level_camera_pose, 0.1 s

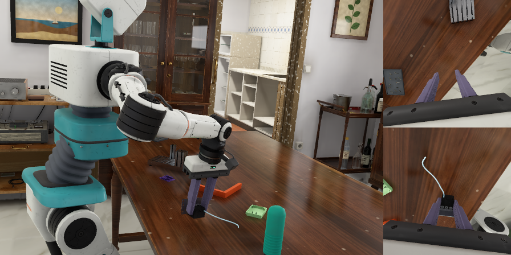R 50 475 1086, -14 98 17, -87 -3 -50, 35. L -253 384 1827, 0 100 0, -43 0 -90, 50. Base. Camera 1292, 2 21 98, 100 -7 0
R512619522486598517413497450035 L437596707500600500457500410050 B500500500

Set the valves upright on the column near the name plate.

R512615530486598510406489469025 L437596706500600500457500410050
